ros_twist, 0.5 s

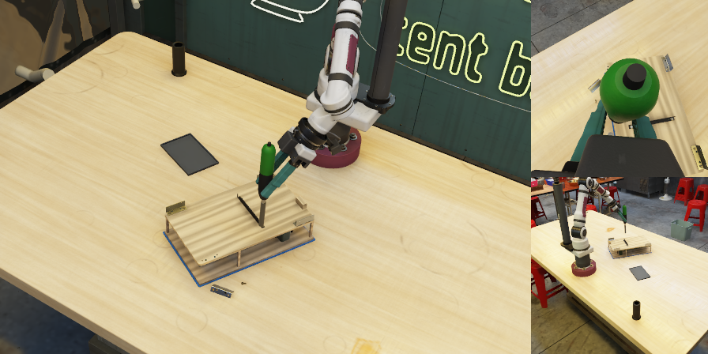R 457 55 229, 44 -39 -81, -68 -73 -1, 30. Camera 1498 624 1301, -66 -36 -66, -52 85 5

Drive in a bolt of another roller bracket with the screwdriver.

twist: {linear: {x: -0.153, y: 0.080, z: -0.031}, angular: {x: -0.03, y: -0.04, z: 0.09}}
gripper: {position: 0.000}
